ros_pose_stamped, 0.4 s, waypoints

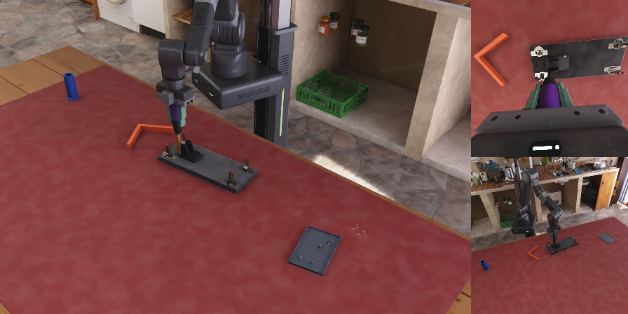R 439 354 154, 1 0 -100, -44 90 -1, 30. Base. Camera 938 1596 971, -40 -70 -59, -87 50 0
pose: {position: {x: 0.4392, y: 0.3543, z: 0.1545}, orientation: {x: -0.225, y: 0.974, z: -0.002, w: 0.006}}
gripper: {position: 0.0300}
base: {forward: 0.0000, left: 0.0000, turn_left: 0.000}

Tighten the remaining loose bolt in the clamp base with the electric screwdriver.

pose: {position: {x: 0.4387, y: 0.3545, z: 0.1489}, orientation: {x: -0.225, y: 0.974, z: 0.002, w: 0.005}}
gripper: {position: 0.0004}
